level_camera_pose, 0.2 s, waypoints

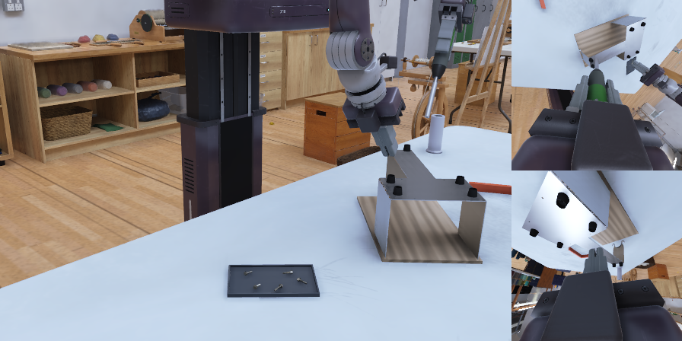R 254 287 990, 44 84 32, -81 21 55, 2. L 425 138 1257, -27 85 -45, -37 -52 -77, 32. Base. Camera 1231, 0 32 95, 100 -1 0
R564572498544584532419521555002 L606535564473585455463448423032 B500500500

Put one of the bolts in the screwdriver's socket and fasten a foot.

R573570505553577534426522564000 L602533552469580448462440429022
